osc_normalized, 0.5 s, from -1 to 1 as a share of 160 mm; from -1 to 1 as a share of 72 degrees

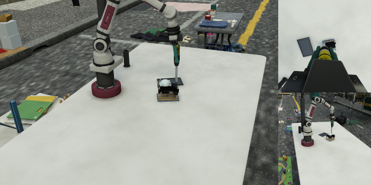R 387 114 971, 16 3 -99, 17 -98 0, 31. Camera 815 -1242 1535, -39 79 -47, 91 42 -4

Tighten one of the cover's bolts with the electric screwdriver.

[-0.002, 0.000, 0.019, 0.000, 0.000, 0.000, 0.99]
